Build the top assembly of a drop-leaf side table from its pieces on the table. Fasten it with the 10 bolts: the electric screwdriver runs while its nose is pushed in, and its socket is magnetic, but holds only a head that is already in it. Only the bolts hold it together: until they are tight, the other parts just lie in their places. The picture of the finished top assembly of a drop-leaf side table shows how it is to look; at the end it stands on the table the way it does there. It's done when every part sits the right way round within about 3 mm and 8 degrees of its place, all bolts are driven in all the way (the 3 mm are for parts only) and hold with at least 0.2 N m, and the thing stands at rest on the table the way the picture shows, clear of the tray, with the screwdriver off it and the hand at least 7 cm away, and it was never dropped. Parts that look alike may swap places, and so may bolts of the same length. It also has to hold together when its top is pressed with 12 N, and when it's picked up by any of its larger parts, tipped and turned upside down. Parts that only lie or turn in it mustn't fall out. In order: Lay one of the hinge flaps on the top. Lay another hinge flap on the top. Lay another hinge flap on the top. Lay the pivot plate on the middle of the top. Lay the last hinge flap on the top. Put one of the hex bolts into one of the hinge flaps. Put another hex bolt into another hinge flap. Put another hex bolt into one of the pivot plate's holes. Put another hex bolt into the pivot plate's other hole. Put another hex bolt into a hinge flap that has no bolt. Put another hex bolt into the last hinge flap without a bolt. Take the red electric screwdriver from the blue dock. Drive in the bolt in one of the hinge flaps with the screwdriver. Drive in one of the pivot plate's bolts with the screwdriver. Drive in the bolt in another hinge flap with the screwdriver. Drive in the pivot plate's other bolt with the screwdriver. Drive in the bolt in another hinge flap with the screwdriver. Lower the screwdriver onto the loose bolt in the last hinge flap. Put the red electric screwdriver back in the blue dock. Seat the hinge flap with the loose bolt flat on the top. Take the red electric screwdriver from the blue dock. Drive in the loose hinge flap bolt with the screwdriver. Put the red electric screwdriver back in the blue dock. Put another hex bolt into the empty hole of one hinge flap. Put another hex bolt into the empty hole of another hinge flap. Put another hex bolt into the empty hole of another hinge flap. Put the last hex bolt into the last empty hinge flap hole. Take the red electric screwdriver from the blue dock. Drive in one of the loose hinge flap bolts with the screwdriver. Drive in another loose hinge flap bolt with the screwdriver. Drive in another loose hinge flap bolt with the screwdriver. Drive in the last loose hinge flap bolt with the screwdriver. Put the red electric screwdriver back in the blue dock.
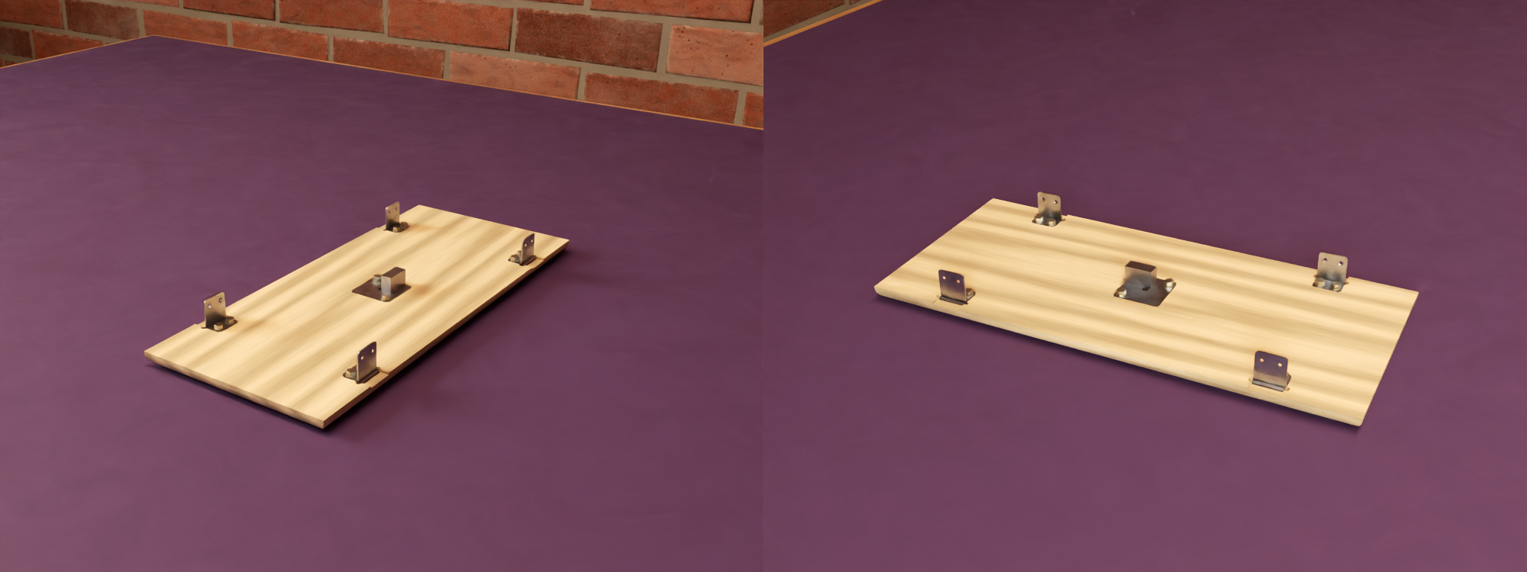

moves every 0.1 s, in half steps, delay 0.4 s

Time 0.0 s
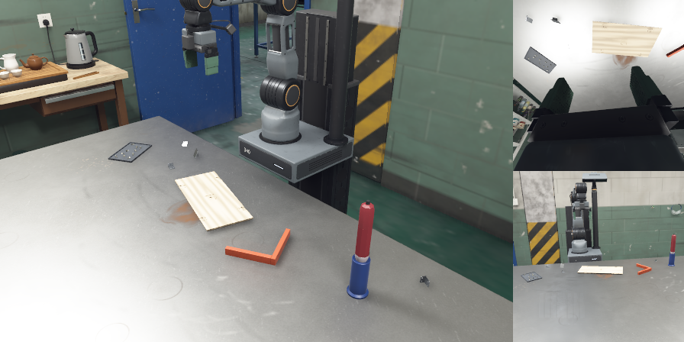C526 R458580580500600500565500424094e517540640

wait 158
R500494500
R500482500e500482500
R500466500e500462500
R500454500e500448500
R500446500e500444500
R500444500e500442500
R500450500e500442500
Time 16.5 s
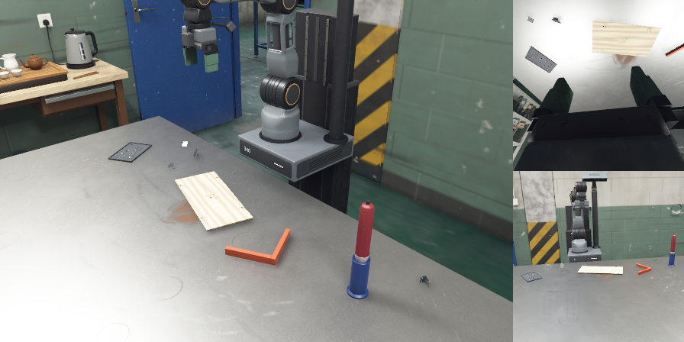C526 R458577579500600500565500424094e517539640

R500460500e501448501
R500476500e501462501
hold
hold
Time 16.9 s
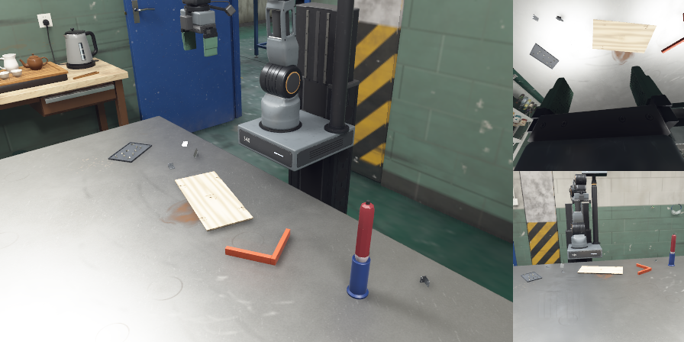C526 R458564579500600500565500424094e517526640

hold
hold
hold
hold
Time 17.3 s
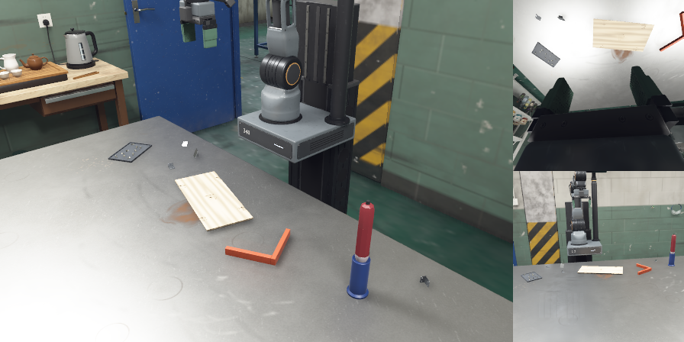C526 R458562579500600500565500424094e517521640

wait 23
R503502497500500500460
R509508490500500500460
R518518476500502500460
R532530461500502500460
R541542448500502500460
R545550441500504500460
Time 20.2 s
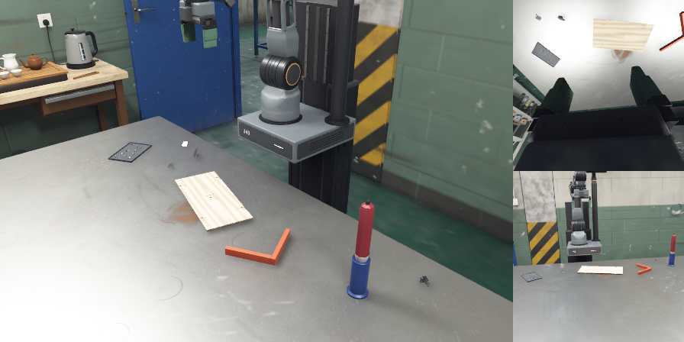C526 R458561579500600500565500424094e517521640

R544552435500504500462
R547550432499504499500
R548550431499504499500
R550552429
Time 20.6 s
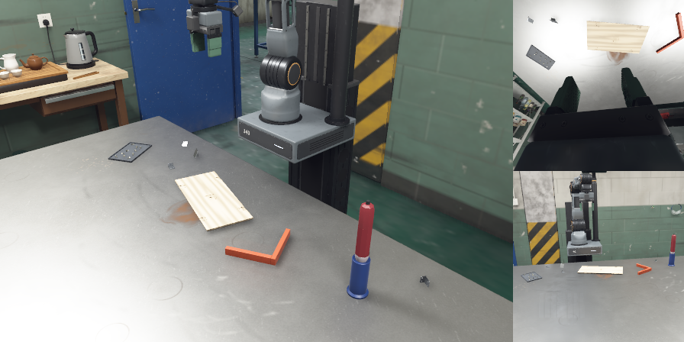C526 R466569570500600501564501423059e516521638

R550554429500504500500
R548552431
R546548436497504500500
R542544441
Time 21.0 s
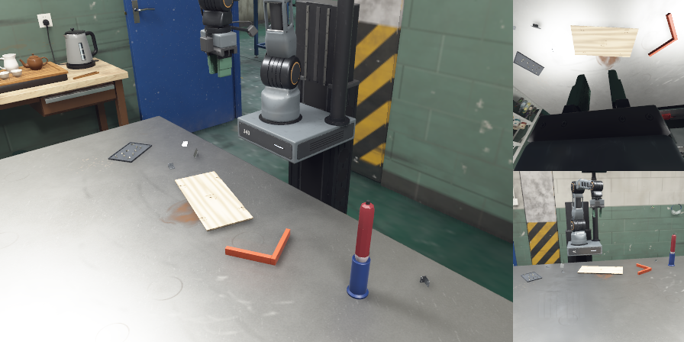C526 R475579557500600501562501421028e514522632

R535536451499502499500
R524524465
R514512481
hold
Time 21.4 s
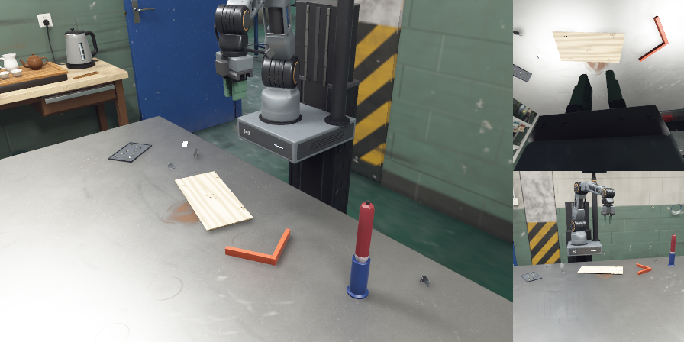C526 R487591541499600501560501420026e512525619

R501500499500502500500
hold
hold
hold
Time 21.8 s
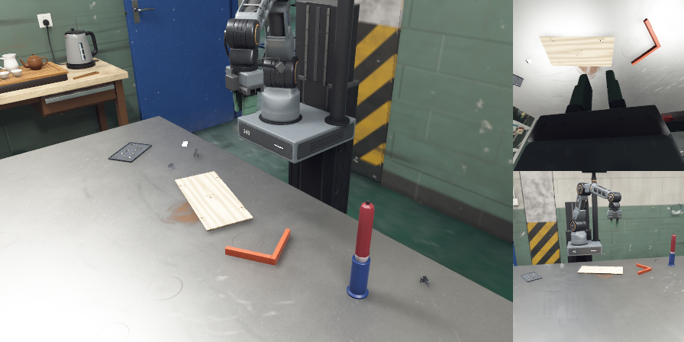C526 R492596535500600500559501419026e512526614

hold
B499500502
R505500497500498500500 B496500509
R518500495500494500500 B491500521
R532500491500492500500 B486500534
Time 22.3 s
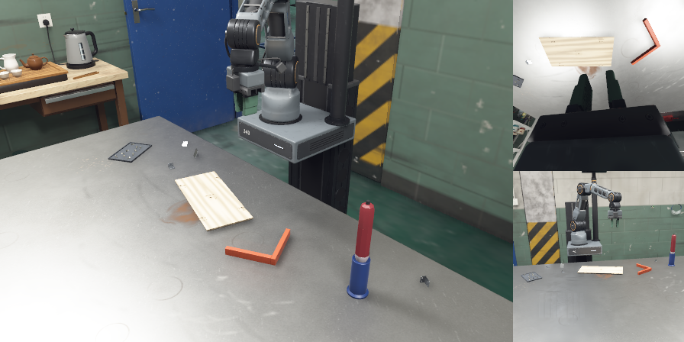C526 R491596534500600501558501419026e512526614

R542498490500490500500 B482499544
R542500491500490500500 B478499553
R541500494500492500500 B474499561
R537498497498492501500 B471498567
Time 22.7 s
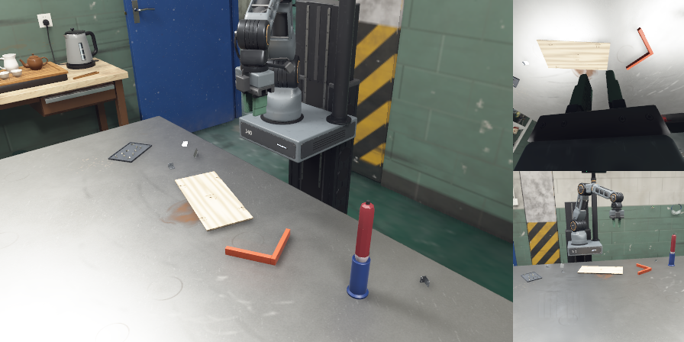C526 R501596534500600501564501423026e515527614

R532498498499492498500 B468498574
R528498502499494498500 B467498577
R518500503500496500500 B466497578
R513500502 B466497580
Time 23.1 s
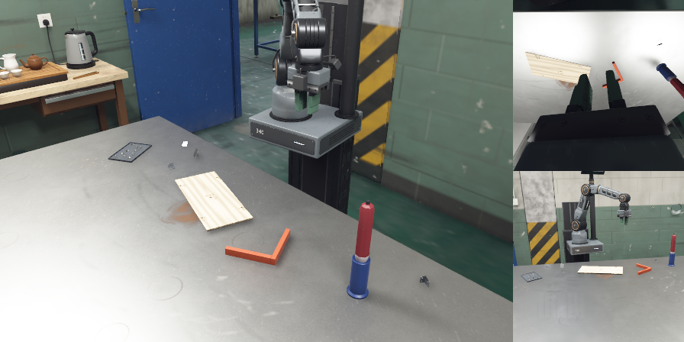C526 R542596538499600500582501443026e534527620

B467497576
R493500498 B468498572
R486500496500502500500 B470498568
R484498494500504500500 B473498562
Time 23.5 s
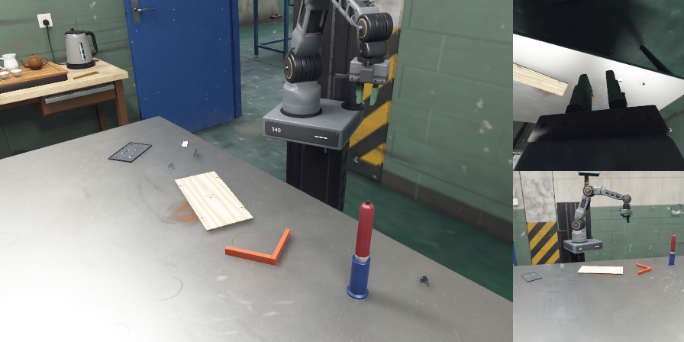C526 R583596556499600500594501467026e553527633

R479500490500504500500 B477498555
R474500488500506500500 B481499544
R468500484500508498500 B485499533
R464500479500510498500 B489499523
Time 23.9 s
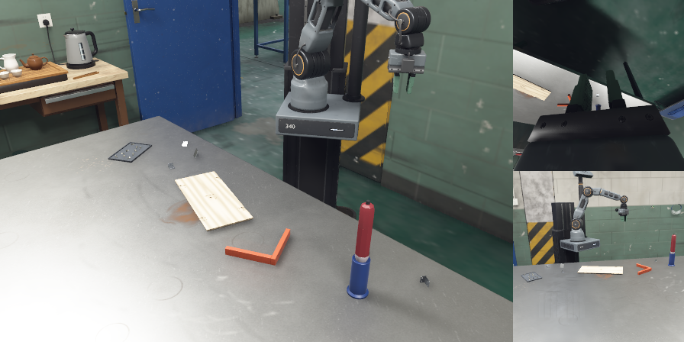C526 R609596578499600500599501486026e565527647

R462500479500510500500 B495499512
R465502480500508502500 B503499506
R473502483500506500500 B513500511
R496500496500500500500 B526500524
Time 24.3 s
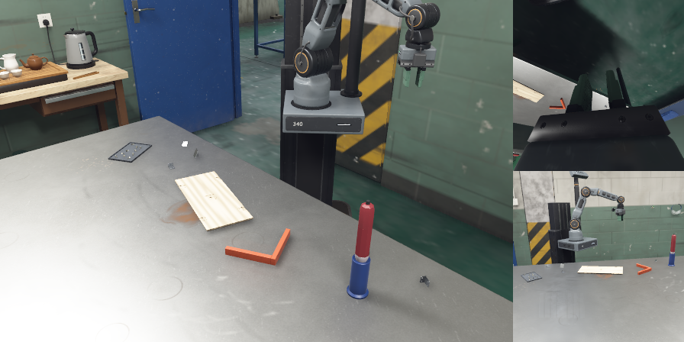C526 R615596588500600500600500491026e568527656

R520500509500494500500 B538501536
R532502515500492500500 B549502546
R530502520502492500500 B557503552
R521500517502494500500 B561503554
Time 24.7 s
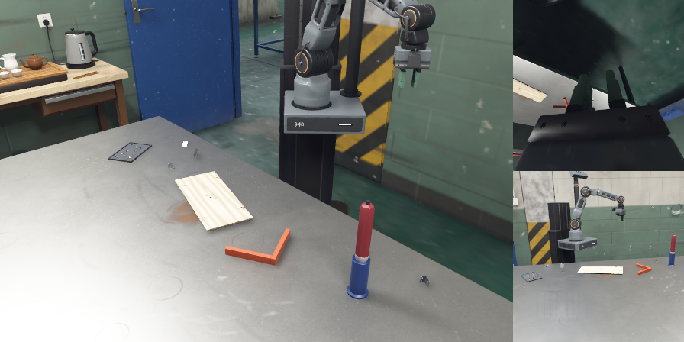C526 R613596583500600500600500490026e567526651

R515500511500494500500 B564503556
R509500507 B563503555
B559503552
R496498499500502500500 B554503547
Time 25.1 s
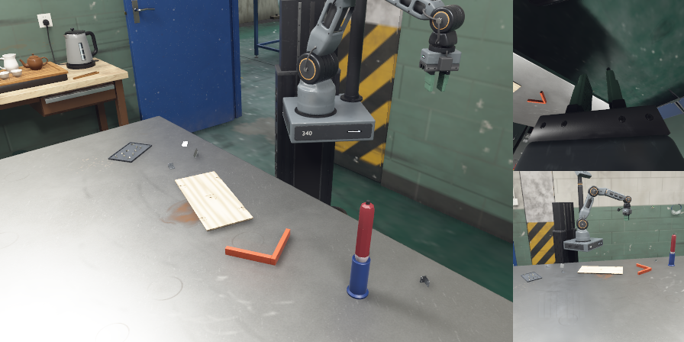C526 R634596573500600500600500510026e575527631

R492500490500504500500 B544502538
R486500484500506500500 B534501527
R481500475500508500500 B521501516
R477498473500508500500
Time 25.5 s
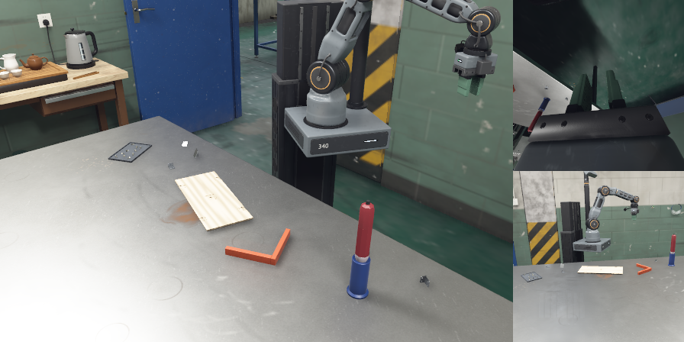C526 R651596564500600500597500525026e582527614

R474498472500510500500 B503501494
R471498469500510500500 B504501481
R469502460500512500500 B507500469
R468502462500512500500 B510500458
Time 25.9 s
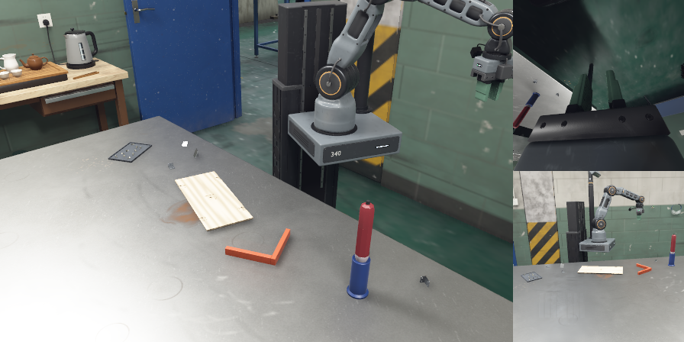C526 R656596554500600500596500527026e588527600

R467500469498510499500 B514500449
R470500474500508500500 B516500442
R473500476500508500500 B518500434
R473498481500508500500 B519499427
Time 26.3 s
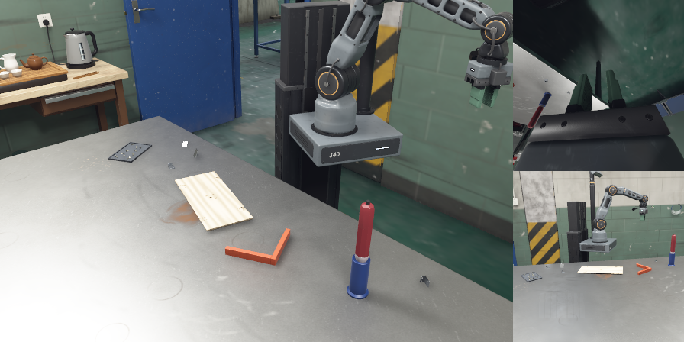C526 R643596537500600500599500510026e584526594

R474498485500508500500 B521499422
R479500489500506500500 B522499419
R486500494 B522499419
R492500496 B522499417
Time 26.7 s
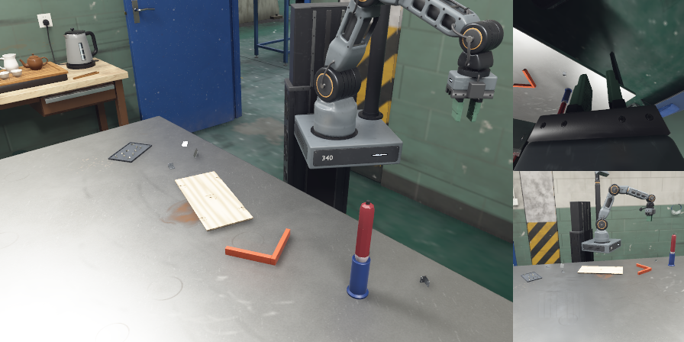C526 R619596511500600500599500486026e577526582

B521499421
R502500502 B520499425
R509500504 B519499430
R516500504500496500500 B517499438
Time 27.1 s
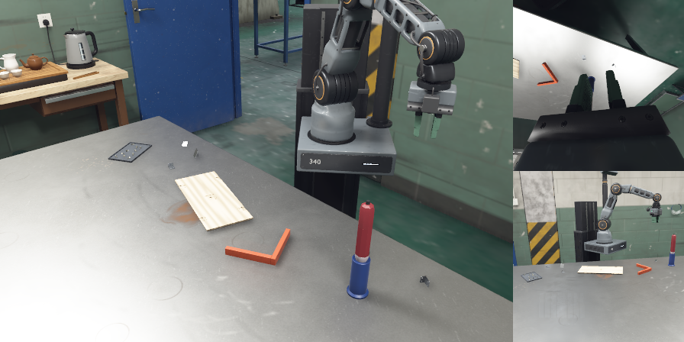C526 R587596490500600500592500460026e565526570

R524498502500494500500 B514499448
R533498502500492500500 B511499458
R538500501500492500500 B509500469
R540500501500490500500 B506500482
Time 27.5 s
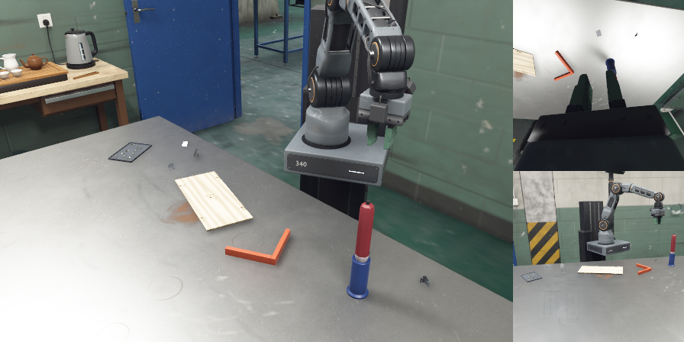C526 R561596480500600500582500443026e555526562

R543500501500490500500 B502500493
R544500502500490500500
R535500502500492500500
R521500501500494500500
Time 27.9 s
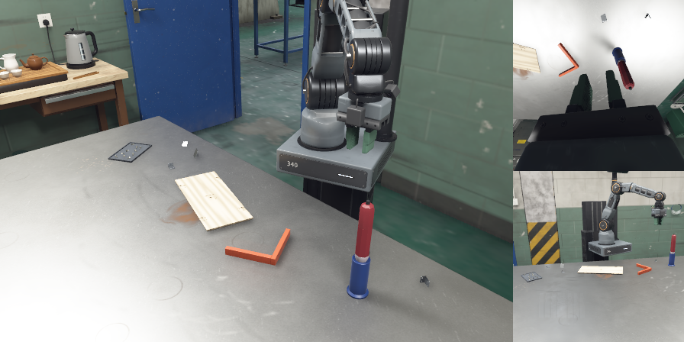C526 R555596476500600501580500440026e551526559

R509500500
R503500501
hold
hold
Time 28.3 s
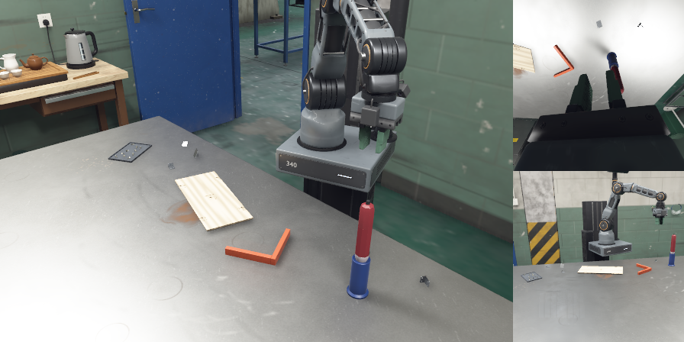C526 R562596477500600501584501445026e553526558

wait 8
E499500
E484498
E456493
E428489
E416487
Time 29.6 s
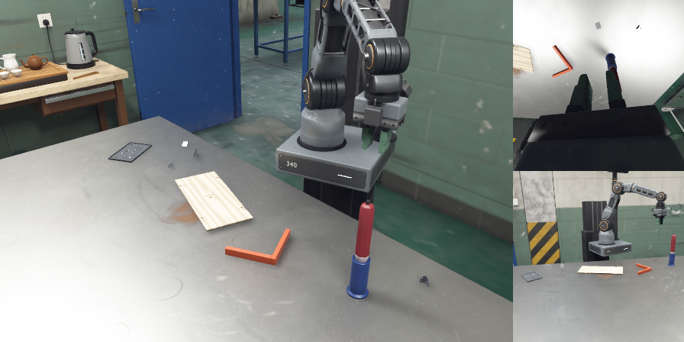C526 R563596477500600500584500446026e553526558

E426489
E453493
hold
hold
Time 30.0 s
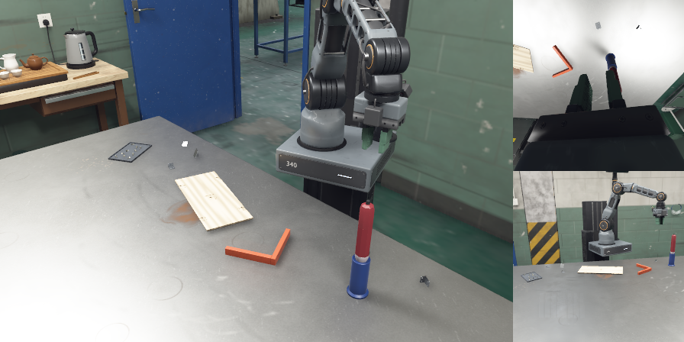C526 R563596477500600500584500446026e553526558

hold
hold
hold
hold
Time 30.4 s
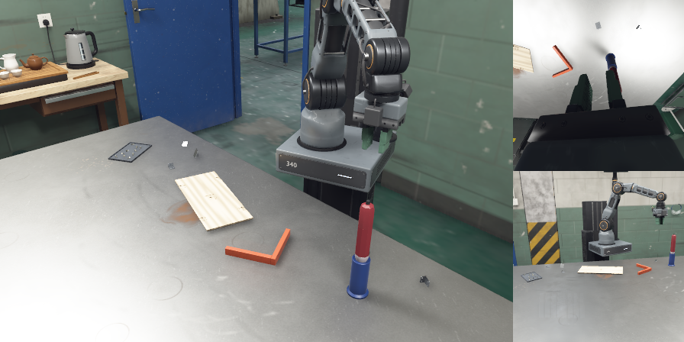C526 R563596477500600500584500446026e553526558

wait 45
R500510500
R500524503
R502550504500498500500
R505572507
R508590509500498500500
R511598509500498500500
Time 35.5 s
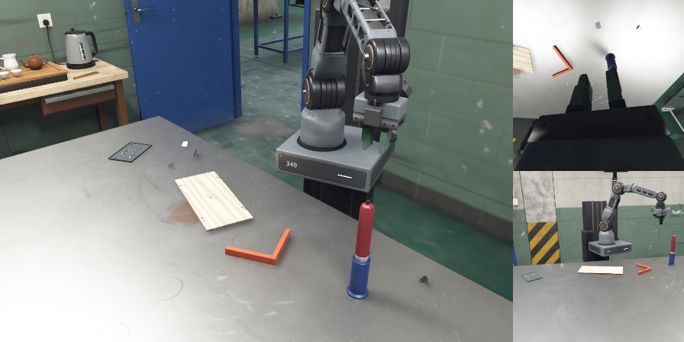C526 R563598477500600500584500446026e553527558

R509604508500498500500
R506604505500496500500
R503596505
R504586508
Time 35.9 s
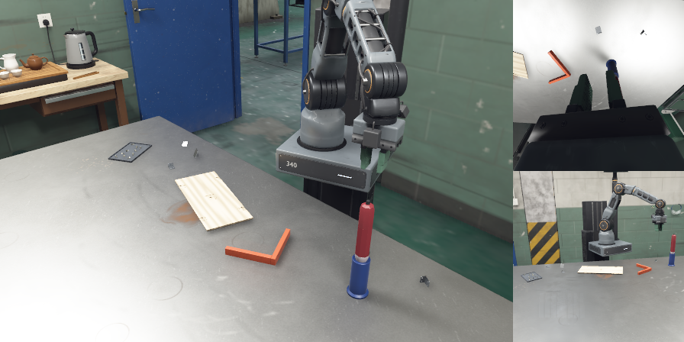C526 R564614479500600501585501447026e554529553

R504564508497498500500
R503540505
R503520503
hold
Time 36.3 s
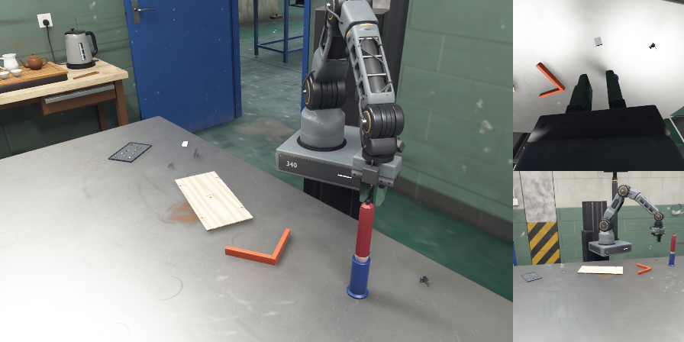C526 R565636480500600501586501449026e556534544

R500500500
hold
hold
hold
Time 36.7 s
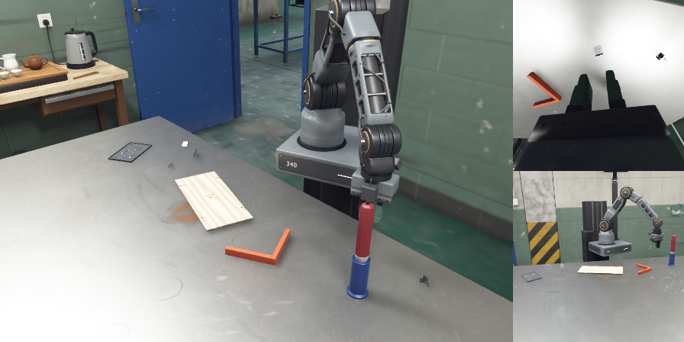C526 R566644481499600500586500449026e557536542

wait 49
R500506500
R500516497500498500500
R498534493500494500500
R493550489500490500500
R490560487500490500500
R489560485500490500500
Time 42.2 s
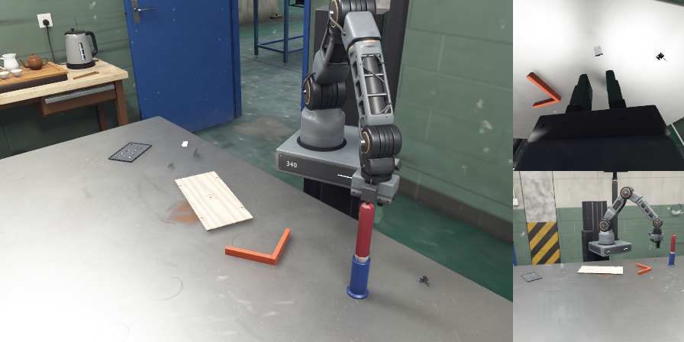C526 R566644481500600500586500449026e557536542

R493548489500492500500
R498530493500494500500
R501514496
R500504497
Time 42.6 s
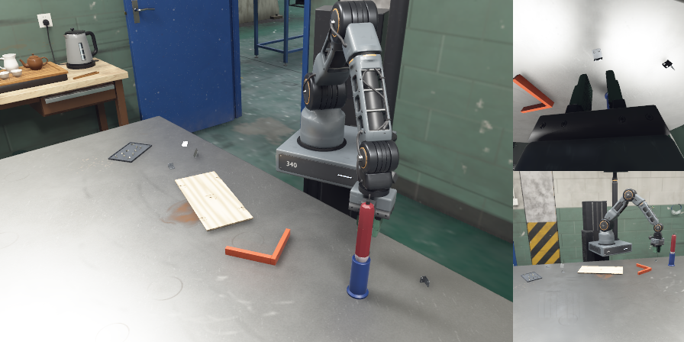C526 R565656478500600500590501455026e557543533

hold
hold
hold
hold
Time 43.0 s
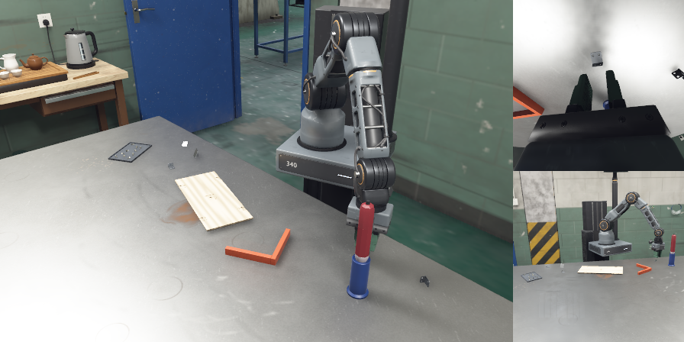C526 R564661477500600500591501459026e557546530

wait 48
R502502504
R505508512
R509516523
R515526538500502500500
R518534544
R514532530
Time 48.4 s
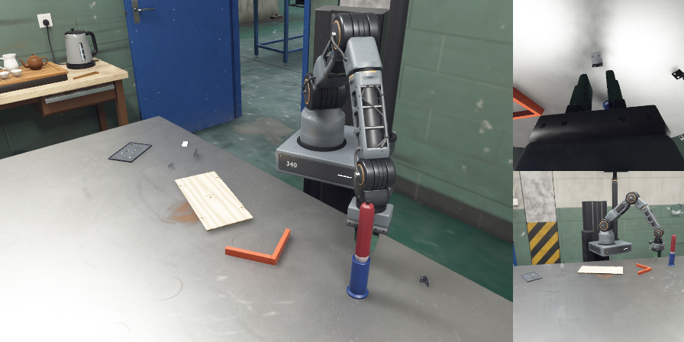C526 R564662477500600500591501459026e557546530

R508524512
R503514503
R502508501
hold
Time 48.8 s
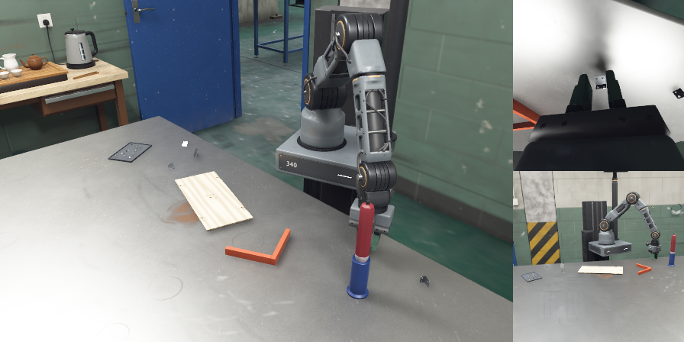C526 R568668485499600500591501458026e560547530

hold
hold
hold
hold
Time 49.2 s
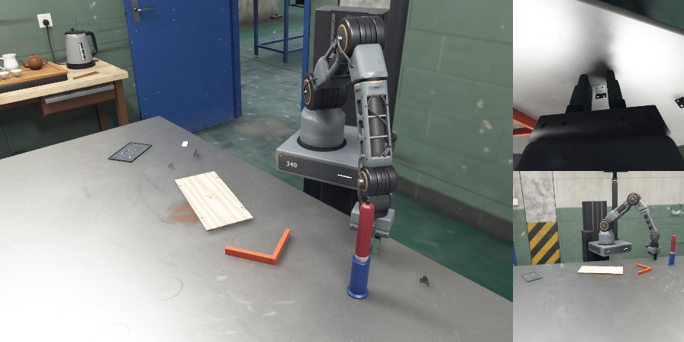C526 R568671486499600500591501458026e561548529

hold
hold
R500502500
R500504500
R500506500
R500500500
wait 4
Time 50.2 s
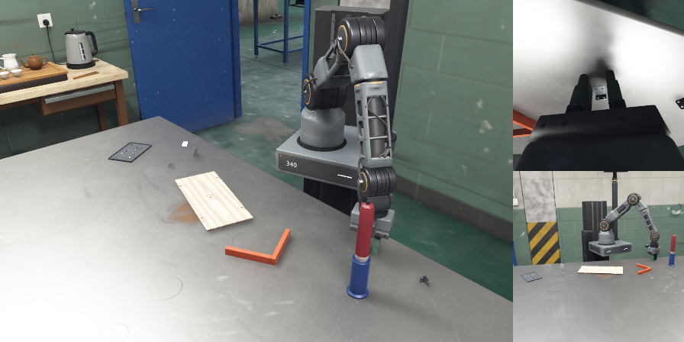C526 R568671486500600500591500458026e561548529

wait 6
R500500500500500500497
hold
hold
R500500500500500500497
R500500500500500500497
R500500500500500500497
R500500500500500500497
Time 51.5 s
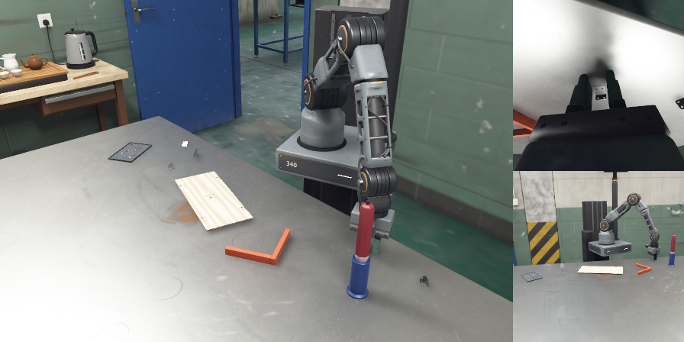C526 R568671486500600500591501458023e561548529

R500500500500500500497
hold
hold
hold
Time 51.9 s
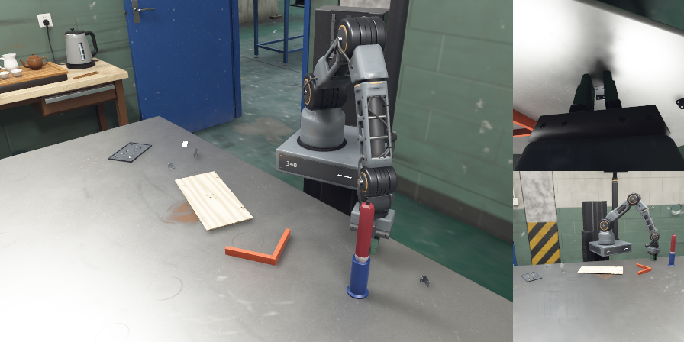C526 R568671486499600500591501458018e561548529

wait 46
R499494502
R499486502
R486474504501494498500
R468466507508482496500
R443468510514468496500
R422474513517454496500
R409480516521446497500
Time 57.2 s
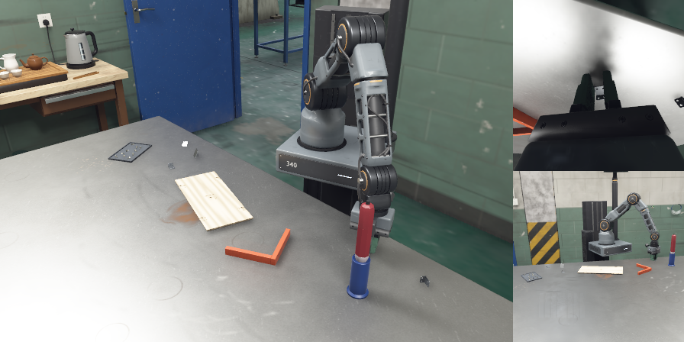C526 R568670486500600500591501458018e561547529

R405486518523444498500
R405490518526444500500
R405490520529444506500
R406490526534444510500
